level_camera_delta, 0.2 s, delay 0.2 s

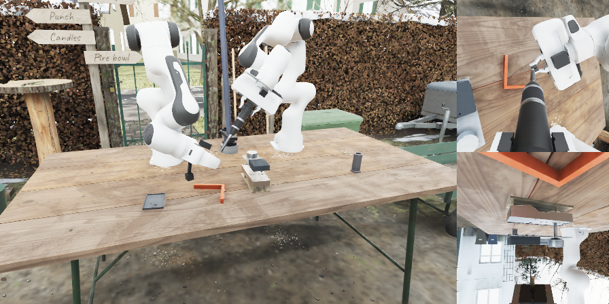R -58 411 1045, 73 51 46, -53 0 85, 2. L 74 230 1123, -53 78 -34, -82 -57 -2, 33. Camera 575, 0 34 94, 100 0 0

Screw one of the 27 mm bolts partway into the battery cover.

R500500500500500500498 L491515498500500500468
